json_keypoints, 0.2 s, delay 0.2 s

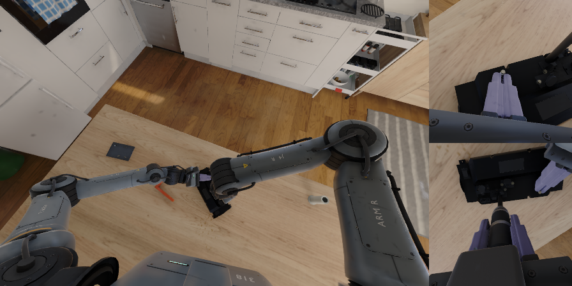R 263 -16 182, -1 0 -100, 73 69 -1, 30. L 325 66 56, 18 -74 -65, -97 -23 0, 2. Base. Head 10 68. Camera 216 10 851, 37 7 -93, 18 -98 0
{"right": {"points": [264.0, -15.4, 301.9, 245.0, -32.8, 182.1, 281.5, 1.8, 181.8]}, "left": {"points": [303.5, 155.5, 133.7, 314.0, 63.7, 56.3, 335.4, 68.8, 56.2]}, "base": [0.0, 0.0, 0.000], "head": [0.176, 1.185]}

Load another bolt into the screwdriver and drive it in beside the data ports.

{"right": {"points": [263.3, -16.1, 297.6, 255.4, -22.9, 177.6, 270.7, -8.4, 177.6]}, "left": {"points": [303.3, 155.4, 132.1, 313.3, 64.0, 54.2, 335.6, 69.3, 54.2]}, "base": [0.1, -0.1, 0.000], "head": [0.179, 1.186]}
